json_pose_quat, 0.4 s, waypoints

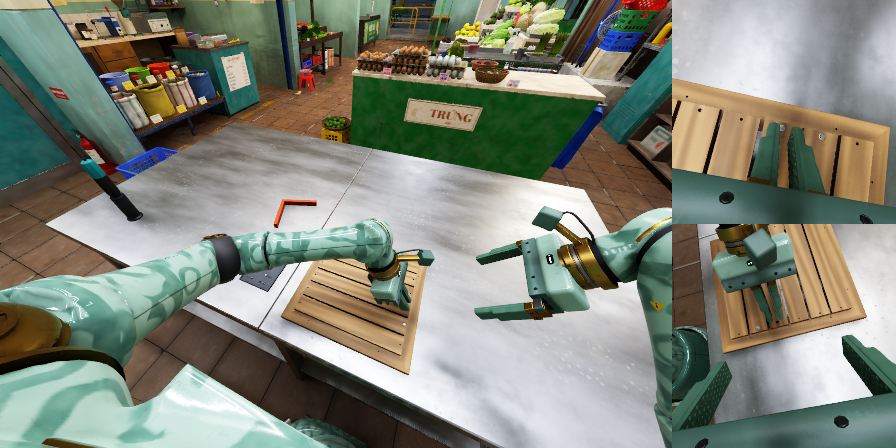R 461 -137 192, 1 59 -81, 100 -3 -1, 110. L 445 -24 53, 0 -51 -86, -100 -1 0, 10. Base. Head 23 46. Camera 162 32 561, 64 27 -72, 39 -92 0
{"right": {"position": [0.461, -0.137, 0.192], "rotation": [0.217, -0.683, -0.662, -0.219], "gripper": 0.110}, "left": {"position": [0.445, -0.024, 0.053], "rotation": [0.187, 0.684, -0.679, 0.188], "gripper": 0.010}, "base": [0.000, 0.000, 0.000], "head": [0.404, 0.796]}

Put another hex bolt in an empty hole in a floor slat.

{"right": {"position": [0.460, -0.137, 0.192]}, "left": {"position": [0.449, 0.027, 0.068], "rotation": [0.112, 0.702, -0.695, 0.109]}, "base": [0.000, 0.000, 0.001], "head": [0.406, 0.795]}
